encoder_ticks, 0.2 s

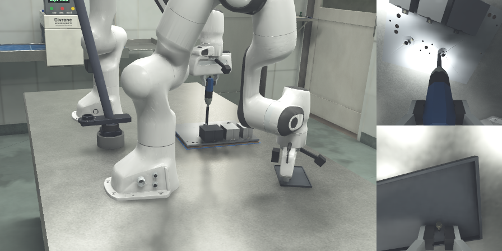R joints -49 26 24 147 -52 14 -117, 459 -461 16, 0 0 -100, -63 -78 0, 11. L joints 44 -1 -1 141 5 39 -36, 405 33 204, -3 -5 -100, -96 -26 4, 30. Camera -304 -1487 591, 36 88 -32, 93 -37 3
1495,2348,2324,3719,1461,2205,717,11,2548,2034,2034,3657,2108,2494,1639,30

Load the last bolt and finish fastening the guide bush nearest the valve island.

1501,2348,2319,3722,1454,2200,725,11,2548,2036,2035,3661,2106,2484,1641,0
